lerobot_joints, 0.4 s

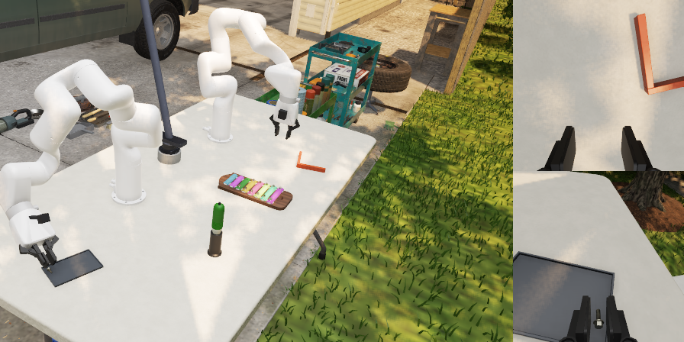R joints -60 34 -47 133 90 84 -166, 130 -766 44, 84 -22 -50, -17 -98 14, 15. L joints 28 -23 -23 151 -11 50 106, 390 301 150, 0 0 -100, 100 4 0, 45. Camera 1058 -1475 1010, -35 80 -49, 88 46 12
{"right_j1.pos": -59.8, "right_j2.pos": 34.4, "right_j3.pos": -47.4, "right_j4.pos": 132.9, "right_j5.pos": 90.2, "right_j6.pos": 84.2, "right_j7.pos": -165.8, "right_grip.pos": 17, "left_j1.pos": 28.4, "left_j2.pos": -22.8, "left_j3.pos": -23.3, "left_j4.pos": 151.3, "left_j5.pos": -11.5, "left_j6.pos": 50.2, "left_j7.pos": 106.4, "left_grip.pos": 50}

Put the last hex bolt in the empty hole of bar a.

{"right_j1.pos": -60.9, "right_j2.pos": 36.2, "right_j3.pos": -46.2, "right_j4.pos": 132.0, "right_j5.pos": 91.2, "right_j6.pos": 85.1, "right_j7.pos": -166.5, "right_grip.pos": 17, "left_j1.pos": 28.4, "left_j2.pos": -22.8, "left_j3.pos": -23.3, "left_j4.pos": 151.3, "left_j5.pos": -11.6, "left_j6.pos": 50.2, "left_j7.pos": 106.5, "left_grip.pos": 50}
